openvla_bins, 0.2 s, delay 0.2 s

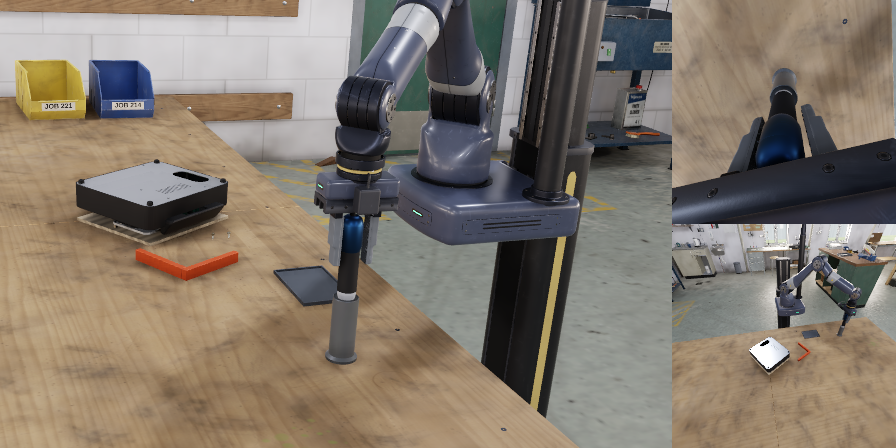R 21 45 1369, -9 94 33, 93 -4 38, 39. Base. Camera 664, 8 -94 -33

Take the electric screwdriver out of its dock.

128 127 128 128 128 128 0 128 128 128
